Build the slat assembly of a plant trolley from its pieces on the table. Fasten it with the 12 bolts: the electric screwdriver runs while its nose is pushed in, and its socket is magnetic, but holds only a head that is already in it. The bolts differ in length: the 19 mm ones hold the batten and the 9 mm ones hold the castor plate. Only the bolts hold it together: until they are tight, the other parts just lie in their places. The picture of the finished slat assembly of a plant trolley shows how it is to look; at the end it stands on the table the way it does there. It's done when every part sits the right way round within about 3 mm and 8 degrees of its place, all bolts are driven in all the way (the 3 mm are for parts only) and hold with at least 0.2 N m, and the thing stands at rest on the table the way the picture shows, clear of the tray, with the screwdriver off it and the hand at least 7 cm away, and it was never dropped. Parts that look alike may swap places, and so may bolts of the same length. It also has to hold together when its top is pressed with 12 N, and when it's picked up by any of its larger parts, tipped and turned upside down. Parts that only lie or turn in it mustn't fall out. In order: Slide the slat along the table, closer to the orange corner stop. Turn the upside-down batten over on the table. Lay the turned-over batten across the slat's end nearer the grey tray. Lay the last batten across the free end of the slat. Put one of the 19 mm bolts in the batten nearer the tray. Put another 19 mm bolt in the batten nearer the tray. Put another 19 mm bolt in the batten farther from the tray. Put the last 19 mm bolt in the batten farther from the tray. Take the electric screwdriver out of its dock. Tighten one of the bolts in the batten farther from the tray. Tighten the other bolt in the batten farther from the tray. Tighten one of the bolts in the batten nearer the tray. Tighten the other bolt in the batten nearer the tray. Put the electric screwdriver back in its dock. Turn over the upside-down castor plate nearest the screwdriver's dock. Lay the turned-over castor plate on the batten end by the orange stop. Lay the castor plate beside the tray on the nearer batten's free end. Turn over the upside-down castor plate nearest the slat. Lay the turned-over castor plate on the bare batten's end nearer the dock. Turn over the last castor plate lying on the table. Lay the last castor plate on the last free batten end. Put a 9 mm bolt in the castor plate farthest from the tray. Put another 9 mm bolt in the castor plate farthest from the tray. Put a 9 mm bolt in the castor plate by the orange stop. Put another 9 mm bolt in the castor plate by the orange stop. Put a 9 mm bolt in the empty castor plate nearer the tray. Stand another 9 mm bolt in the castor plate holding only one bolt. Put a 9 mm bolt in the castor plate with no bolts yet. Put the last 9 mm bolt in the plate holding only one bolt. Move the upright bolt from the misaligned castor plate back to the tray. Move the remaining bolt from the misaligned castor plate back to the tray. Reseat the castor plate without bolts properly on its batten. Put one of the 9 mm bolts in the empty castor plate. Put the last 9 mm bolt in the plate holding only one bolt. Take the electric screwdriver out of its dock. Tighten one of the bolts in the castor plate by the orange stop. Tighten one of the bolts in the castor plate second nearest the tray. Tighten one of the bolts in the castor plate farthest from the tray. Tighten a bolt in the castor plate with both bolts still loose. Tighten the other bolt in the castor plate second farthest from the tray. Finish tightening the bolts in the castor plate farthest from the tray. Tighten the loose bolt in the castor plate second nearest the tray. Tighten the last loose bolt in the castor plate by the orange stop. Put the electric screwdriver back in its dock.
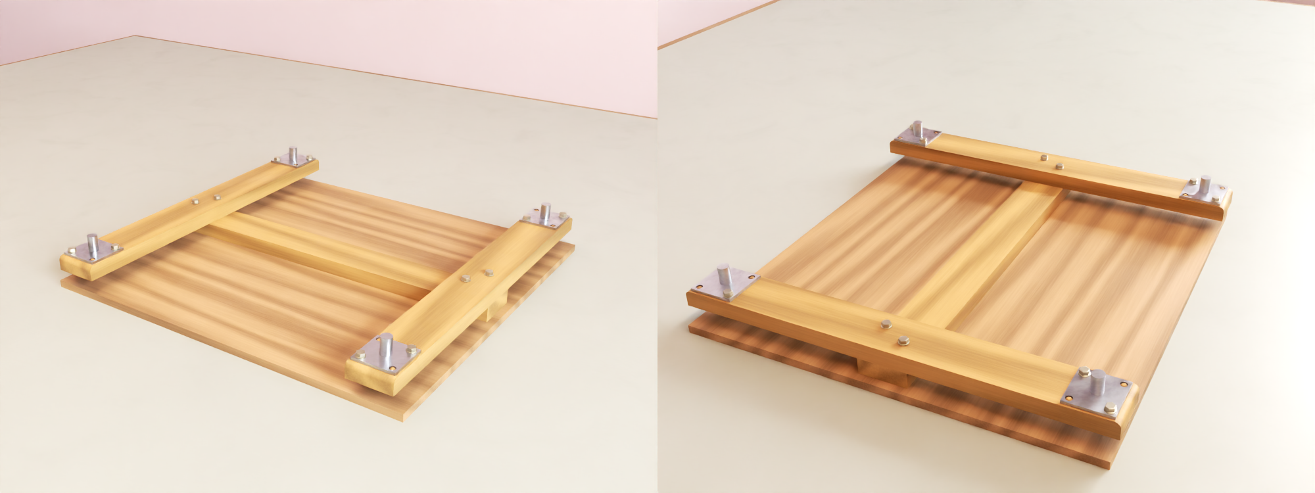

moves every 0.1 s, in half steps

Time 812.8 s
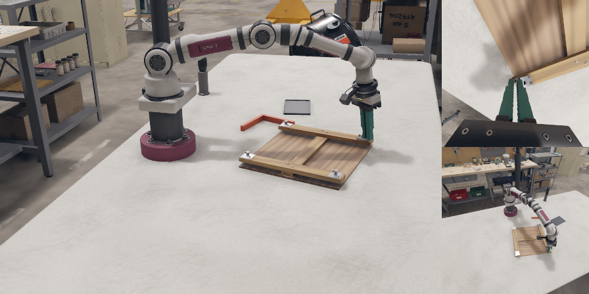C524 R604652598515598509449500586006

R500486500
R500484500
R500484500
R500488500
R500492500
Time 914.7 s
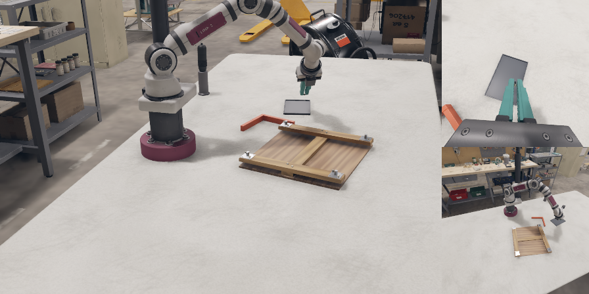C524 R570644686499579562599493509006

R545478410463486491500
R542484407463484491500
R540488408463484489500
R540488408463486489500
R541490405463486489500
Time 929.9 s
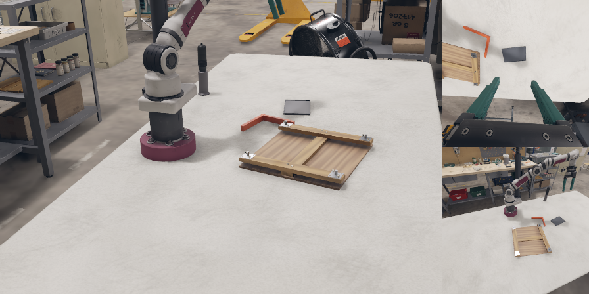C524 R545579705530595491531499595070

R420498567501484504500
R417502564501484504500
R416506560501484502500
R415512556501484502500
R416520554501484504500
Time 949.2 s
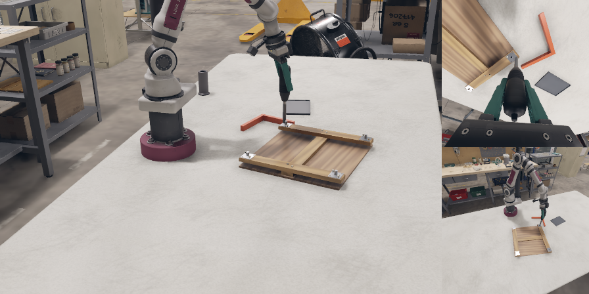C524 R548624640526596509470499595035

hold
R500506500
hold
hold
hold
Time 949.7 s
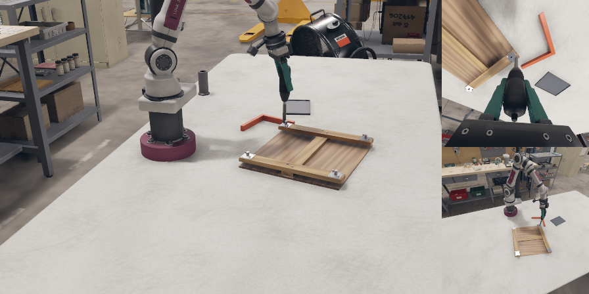C524 R548625640526596509470499595035

hold
hold
hold
hold
hold
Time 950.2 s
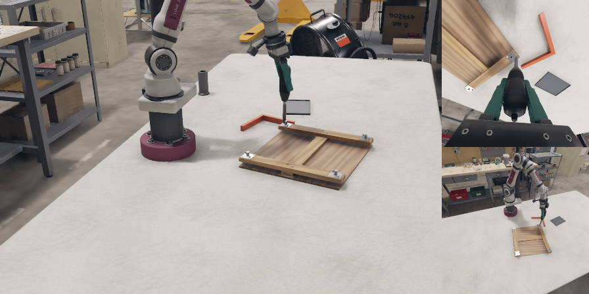C524 R548625640526596509470499595035

hold
hold
hold
R499504498
R501500496504500501500
R501496491508500504500
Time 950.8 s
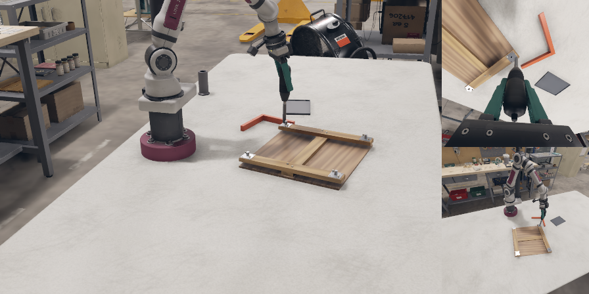C524 R549624640525596510470498595035

R502496487514502506500
R502500480519502507500
R504500480519502507500
R503498484513500507500
R501496496501500502500
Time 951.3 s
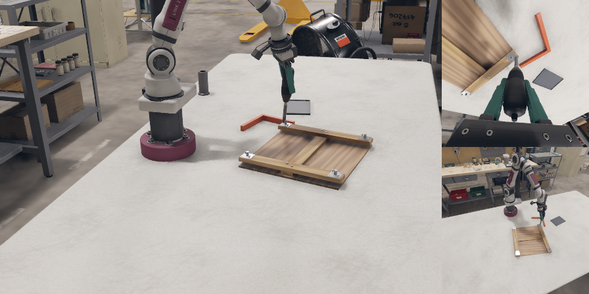C524 R550624636520595524470482594035

R500494508489500497500
R497492516481500493500
R496492520479500492500
R494492521481500493500
R495494518486500496500
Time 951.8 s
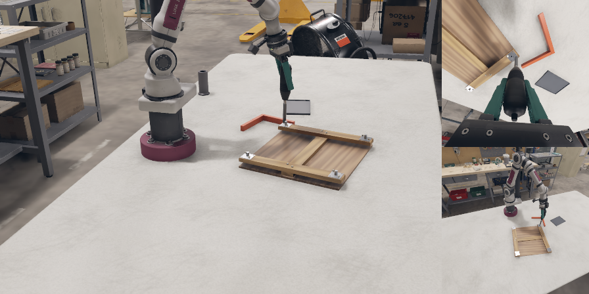C524 R549623639525596509470499595035

R498490507496500499500
R501484497504498501500
R503482495
R507482496502502499500
R518480490500504500500
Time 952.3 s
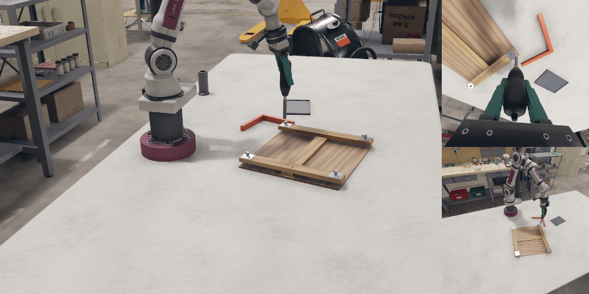C524 R549620640526596509470499595035

R534476483500506500500
R553472475500510500500
R566474469500512500500
R576478461499514498500
R582482455499514498500
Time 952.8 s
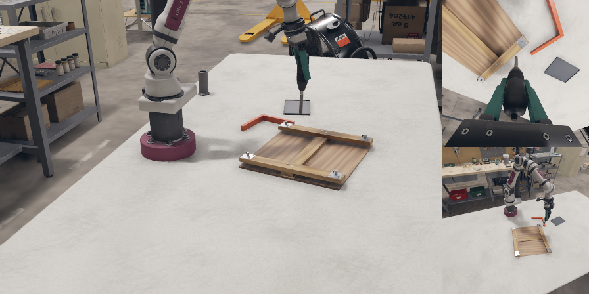C524 R564613633525597507479498598035

R586488452499516498500
R587492450499516496500
R584496446499514496500
R581498445499514498500
R581502445499516498500
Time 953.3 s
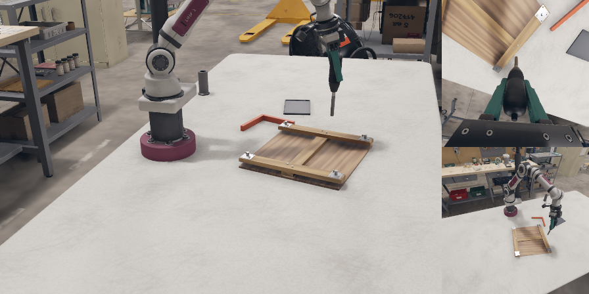C524 R586612620525597504492498600035

R580506448499516496500
R573508452499512496500
R562510457499510498500
R544510467499508498500
R529508480499506496500
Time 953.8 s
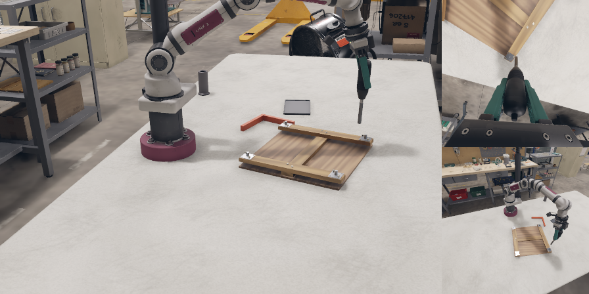C524 R603614608526597501503499600035

R514504491
hold
R500498500
hold
hold
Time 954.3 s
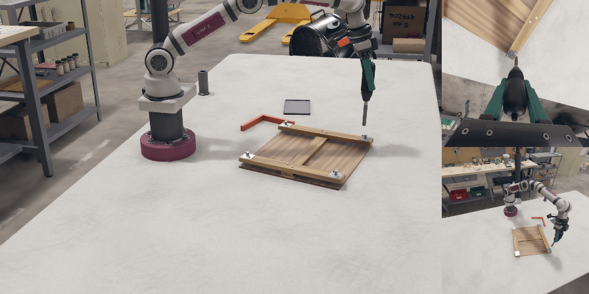C524 R605615607527596500504499600035

hold
hold
hold
hold
hold
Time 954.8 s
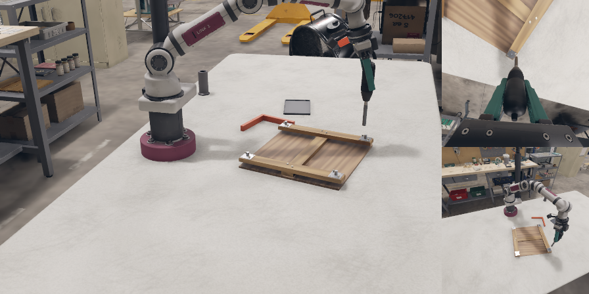C524 R605615607527596500504499600035

hold
hold
hold
hold
hold
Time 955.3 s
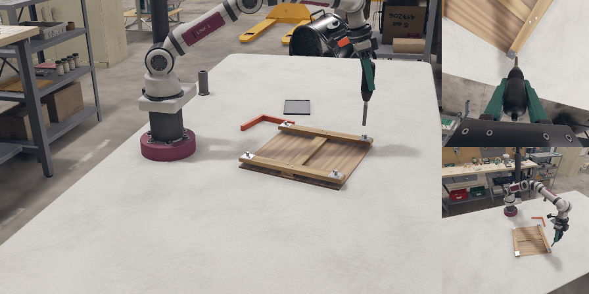C524 R605615607527596500504499600035

hold
hold
hold
hold
hold
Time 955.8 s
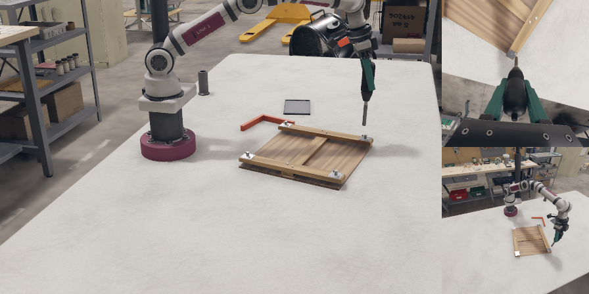C524 R605615607527596500504499600035

hold
hold
hold
hold
hold
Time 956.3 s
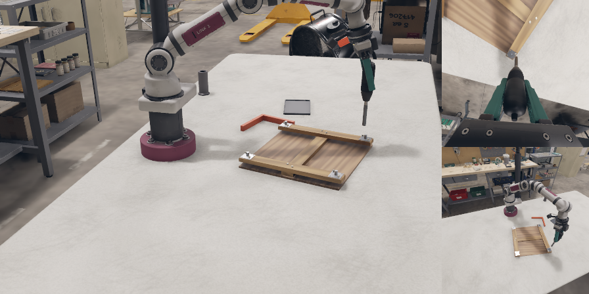C524 R605615607527596500504499600035

hold
hold
hold
hold
R500500500
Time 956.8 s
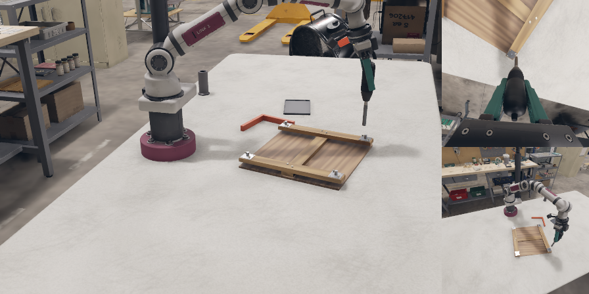C524 R605615607527596500504499600035

R500504500
R497512499
R497520497
R497522497
R497518499
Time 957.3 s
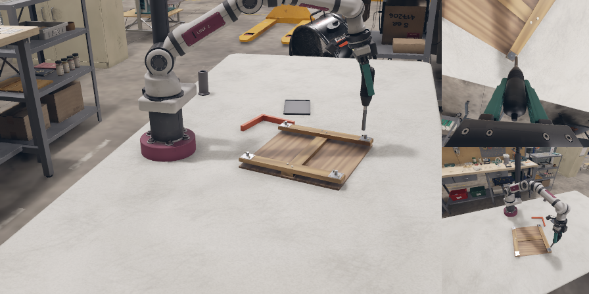C524 R605619607527596500504499600035

R499512498
R499510498
R500506500
R500504500
hold
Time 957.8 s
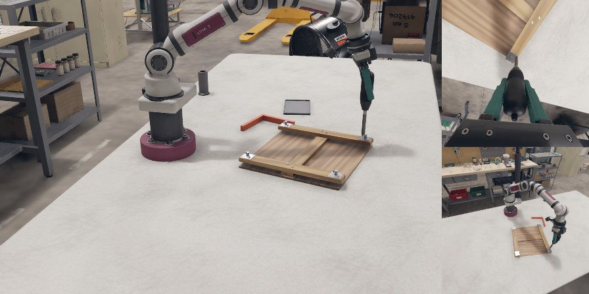C524 R605622606527596500504499600035

R500500500
hold
R501502502
R499502503
R498504501
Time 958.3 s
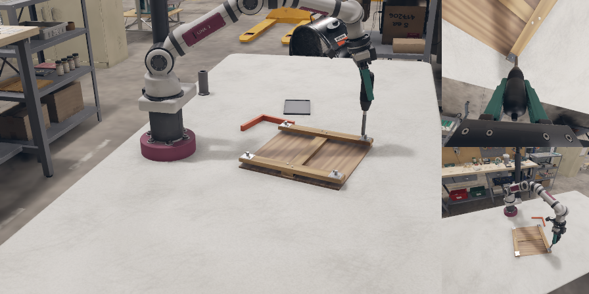C524 R605622606527596499504499600035

hold
R499504498
R502506499
hold
R501506502
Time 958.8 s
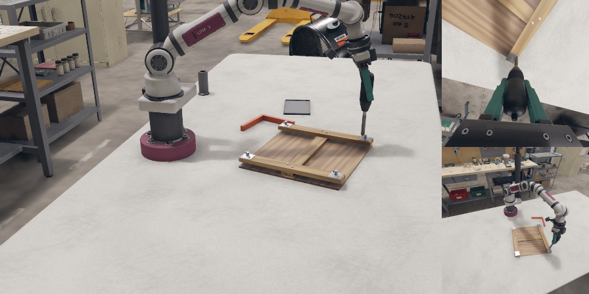C524 R605623606527596500504499600035

R501506502
R501508502
hold
R502508499
hold
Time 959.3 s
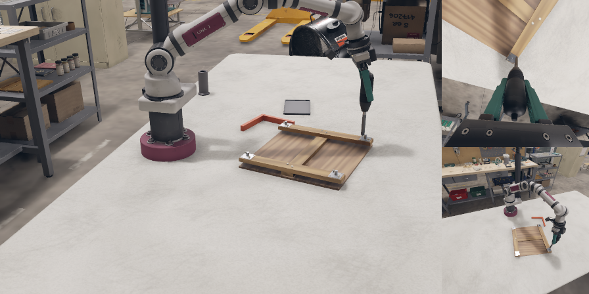C524 R605623606527596499504499600035

hold
hold
hold
hold
hold
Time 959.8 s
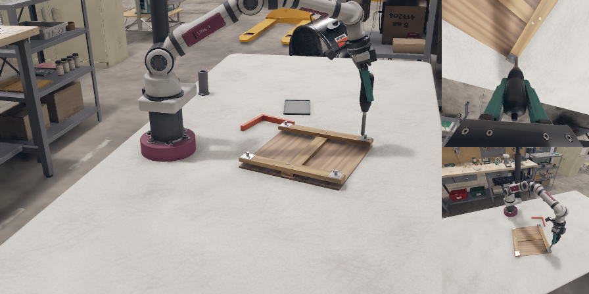C524 R605623606527596500504499600035

hold
hold
hold
R503508501
hold
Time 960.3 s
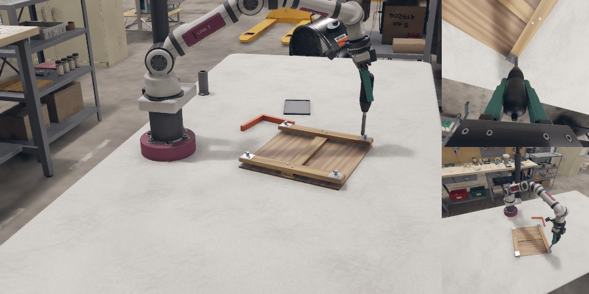C524 R605623606527596500504499600035

hold
hold
hold
R502508499
hold
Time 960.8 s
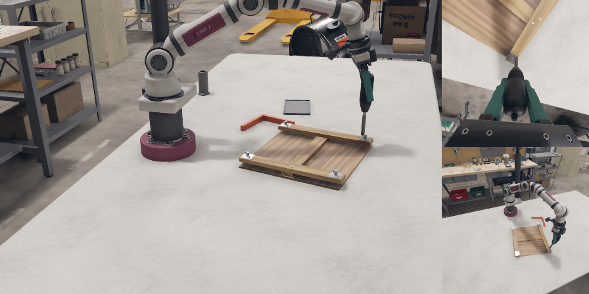C524 R605623606527596499504499600035

hold
hold
hold
hold
hold
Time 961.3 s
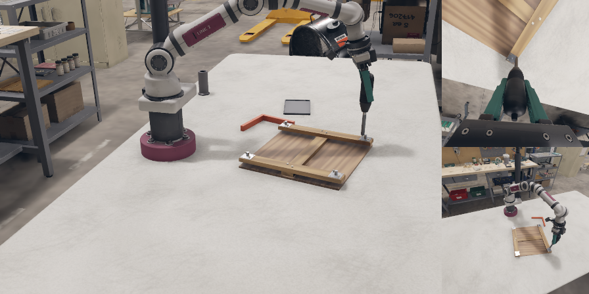C524 R605623606527596500504499600035

R501510502
hold
hold
hold
hold
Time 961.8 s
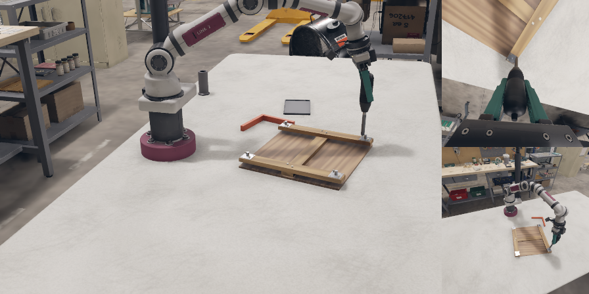C524 R604623606527596499504500600035

hold
hold
R502512499
hold
hold
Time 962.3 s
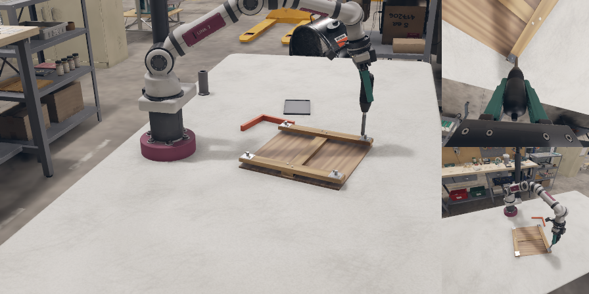C524 R605623606527596500504499600035

hold
hold
hold
R500514500
hold
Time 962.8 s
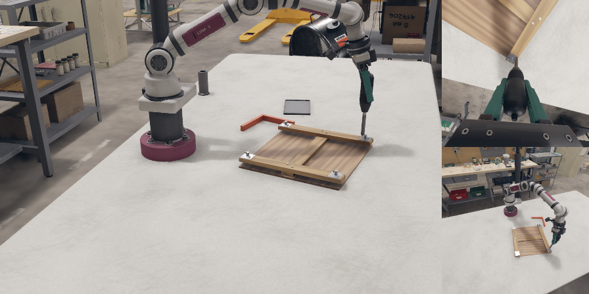C524 R604623606527596500504499600035

hold
R500498500
hold
hold
hold
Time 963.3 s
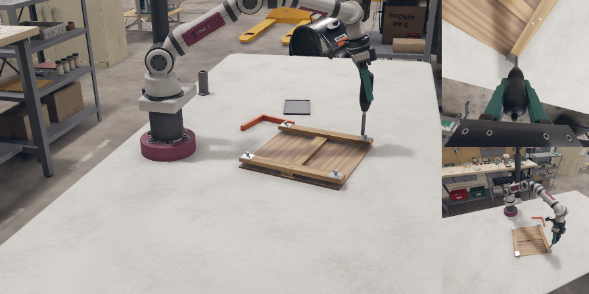C524 R604623606527596500504499600035

hold
hold
hold
R503504501
R503502501
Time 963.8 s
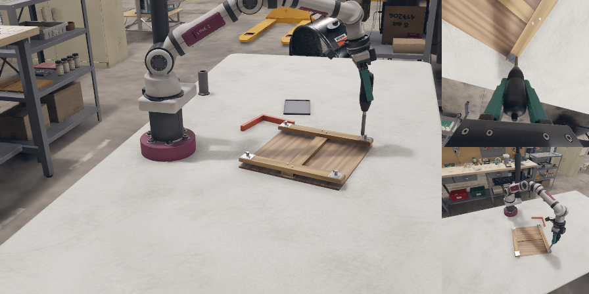C524 R604623606527596500504499600035

R503500501
hold
R503500501
hold
hold
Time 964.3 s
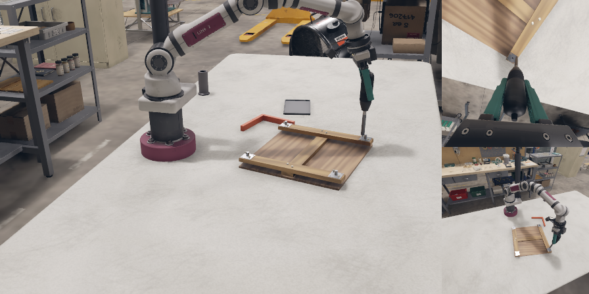C524 R605622606527596499504500600035

R500500500501500497500
hold
hold
hold
R503500501
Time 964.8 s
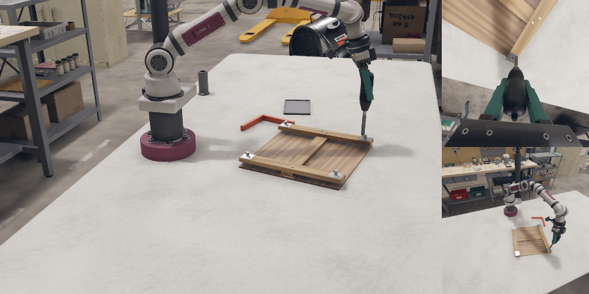C524 R604622606527596499504499600035

hold
hold
hold
hold
hold
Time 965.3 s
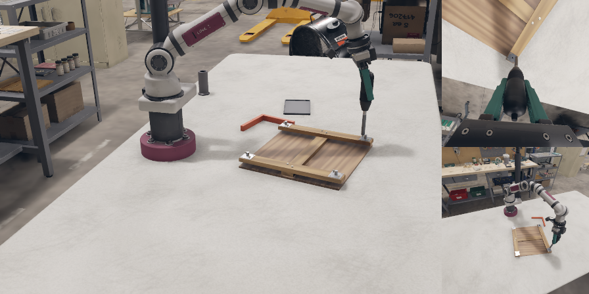C524 R605622606527596499504499600035

hold
hold
hold
hold
hold
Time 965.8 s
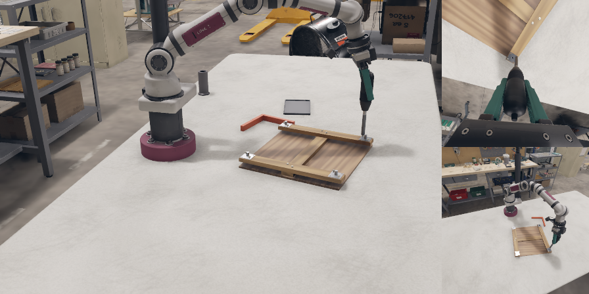C524 R605622606527596499504499600035

hold
hold
hold
hold
hold
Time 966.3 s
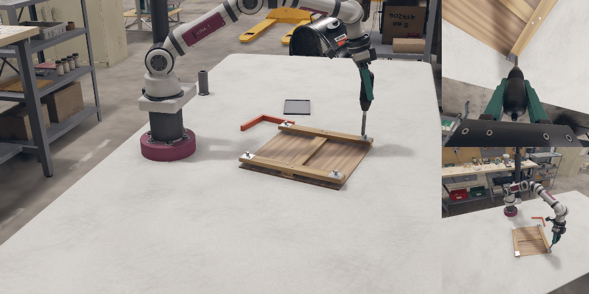C524 R605622606527596499504499600035

hold
hold
hold
hold
hold
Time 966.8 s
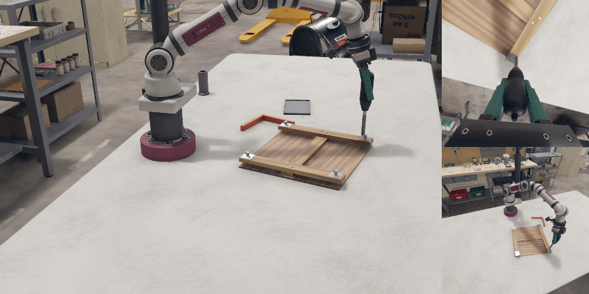C524 R605622606527596499504499600035

hold
hold
hold
hold
R503502501
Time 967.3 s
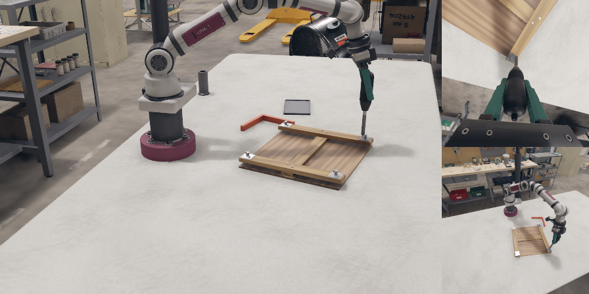C524 R605622606527596499504499600035

hold
hold
R501504504
hold
R499504503
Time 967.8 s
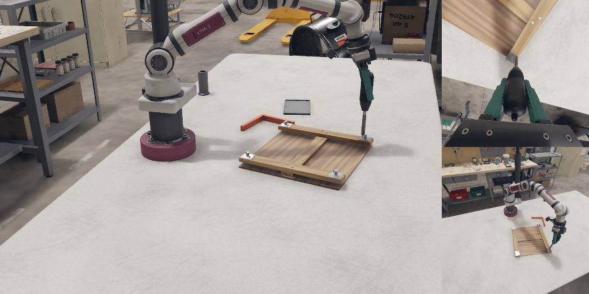C524 R605622607527596499504500600035

R500504500
R499504498
R501506497
R502506499
R503506501
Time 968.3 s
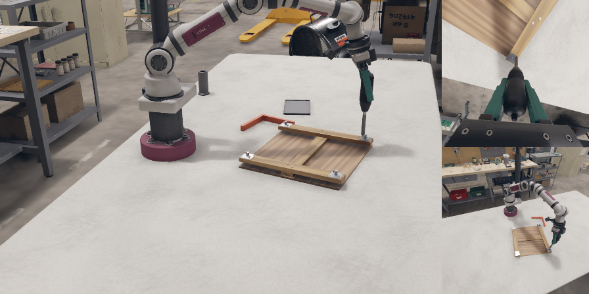C524 R605623606527596499504500600035

R501506504
R501508502
R503508501
R500508500
R500508500
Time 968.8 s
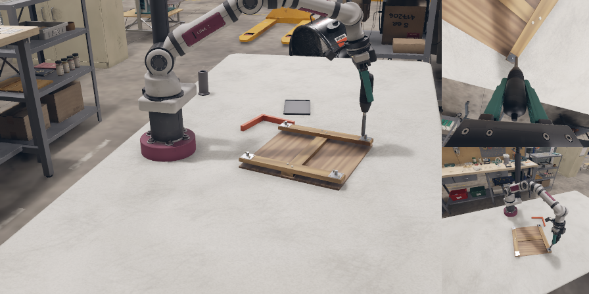C524 R605623606528596499504499600035

hold
hold
hold
hold
hold
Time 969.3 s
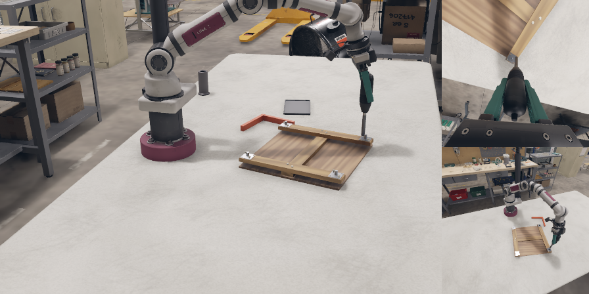C524 R605624606528596500504499600035

hold
hold
hold
hold
hold
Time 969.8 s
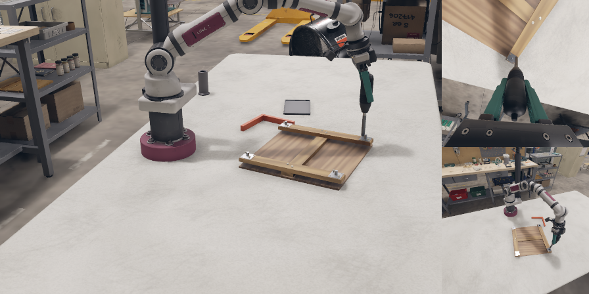C524 R605624606528596500504499600035

R501506502
hold
hold
R502506499
hold
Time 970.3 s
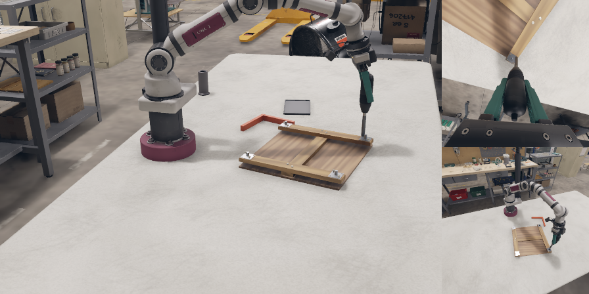C524 R605624606527596499504499600035

hold
hold
hold
R501506502
hold
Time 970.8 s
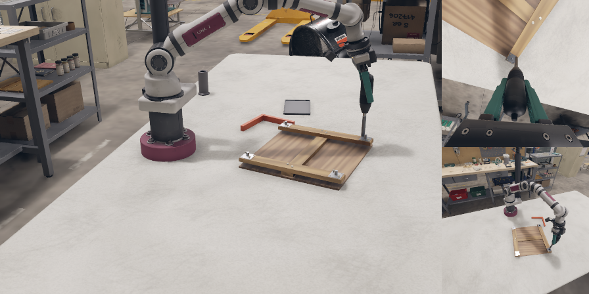C524 R605624606527596499504500600035

hold
hold
R500506500
hold
hold
